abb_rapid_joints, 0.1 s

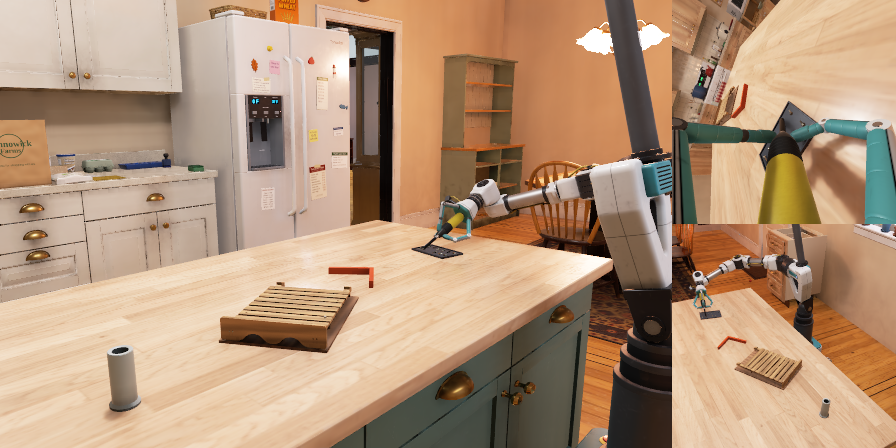R joints 92 56 -96 64 -23 65 -95, 736 -212 37, 17 86 -49, -13 -47 -87, 21, tips 0 -17 165, 15 8 165, -15 8 165. Torso joints 168. Base. Camera -254 1258 446, 69 -69 -20, -71 -71 -1
MoveAbsJ [91.9,55.9,-96.3,64.0,-23.5,64.7,-95.4], vmax, fine, tool0;
g_MoveTo 20.8;
Set_thumb [0.0,-17.0,165.2];
Set_index [14.7,8.0,165.1];
Set_middle [-14.7,8.0,164.9];
Set_torso [168.4];
Set_base [0.0,0.0,0.0];

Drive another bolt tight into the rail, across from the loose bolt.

MoveAbsJ [92.4,57.1,-96.3,65.6,-24.2,64.5,-94.6], vmax, fine, tool0;
g_MoveTo 5.8;
Set_thumb [0.0,4.7,151.3];
Set_index [-6.2,-4.2,150.1];
Set_middle [10.3,-10.0,144.9];
Set_base [-0.1,0.0,0.0];
